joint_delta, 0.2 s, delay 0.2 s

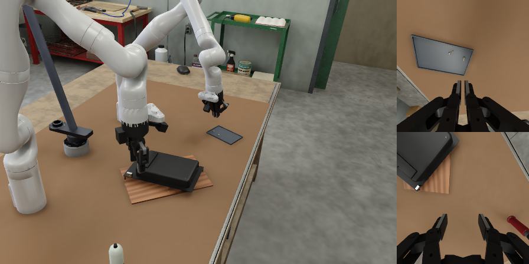R joints 11 13 -3 107 0 59 35, 422 -245 231, 1 1 -100, 75 -66 0, 58. L joints -28 43 -51 109 60 63 44, 488 392 106, 4 32 -95, -99 14 0, 6. Camera 830 -972 829, -25 82 -51, 94 33 6

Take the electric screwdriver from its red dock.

R417509564429483567487500 L530538540549596442466502
